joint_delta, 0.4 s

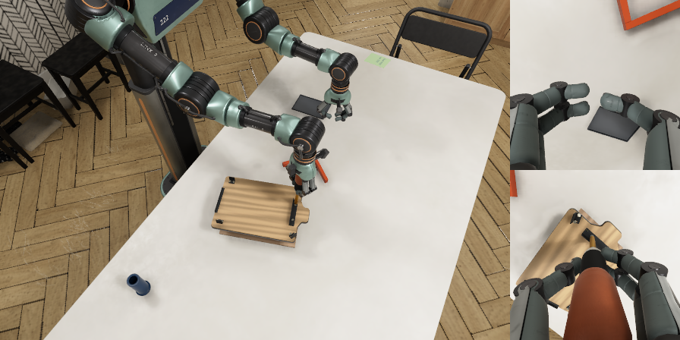R joints 46 -6 48 -6 -95 30, 635 -190 212, -1 -4 -100, 90 -44 0, 18, tips 0 -22 144, 12 15 146, -12 12 146. L joints 35 -7 53 -5 -88 28, 593 178 139, 0 0 -100, -91 -41 0, 11, tips 0 15 130, 12 -14 131, -12 -13 131. Torso joints 869. Base. Camera 829 -682 1088, -32 45 -83, 85 52 -5

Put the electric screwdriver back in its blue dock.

R498499520499481499485t500531484i500474486m500476488 L499500501500500500501t500499499i500499501m500500499 B500500500
